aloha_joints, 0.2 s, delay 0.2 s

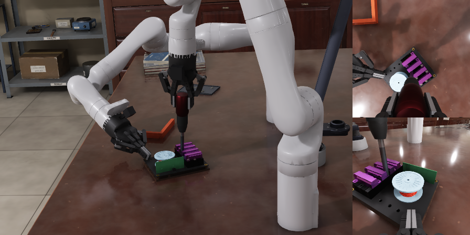R joints -2 88 -54 48 4 90 119, 481 -2 796, -71 52 -47, 58 81 1, 0. L joints 31 19 -19 105 7 51 -130, 352 23 967, 7 -9 -99, -97 23 -9, 37. Camera 175 1571 1524, 12 -92 -36, -99 -10 -7
[0.548, 0.331, -0.328, 1.836, 0.130, 0.883, -2.265, 0.44, -0.031, 1.536, -0.949, 0.839, 0.074, 1.568, 2.072, 0.00]

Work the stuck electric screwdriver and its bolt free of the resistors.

[0.575, 0.296, -0.334, 1.898, 0.141, 0.853, -2.294, 0.32, -0.039, 1.547, -0.921, 0.841, 0.114, 1.524, 2.078, 0.00]
